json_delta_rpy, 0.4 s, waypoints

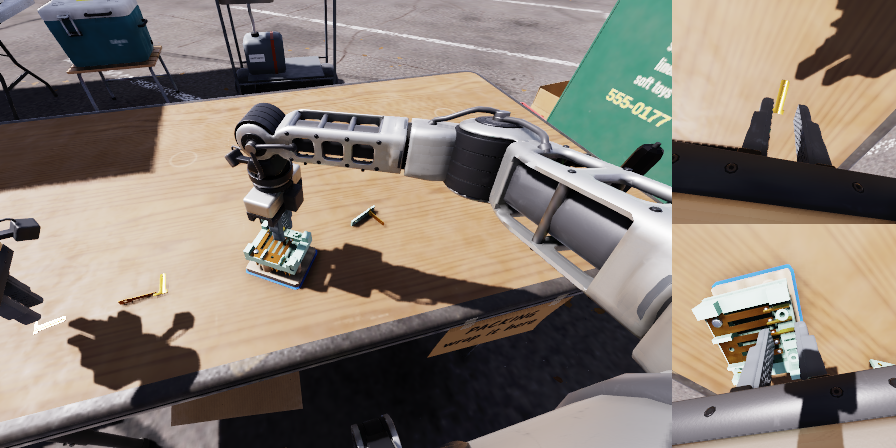R 487 -13 70, 0 1 -100, 82 -58 -1, 23. L 437 404 58, -1 0 -100, -97 -23 1, 22. Base. Head -15 49. Camera 115 -20 496, 63 -17 -75, -26 -97 0

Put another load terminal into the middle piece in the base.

{"right": {"grip": 0.31}, "left": {"position": {"x": 0.5, "y": 0.9, "z": -19.1}, "rotation": {"roll": 0.0, "pitch": 0.0, "yaw": -0.5}}, "base": {"forward": 0.0, "left": -0.1, "turn_left": 0.0}}
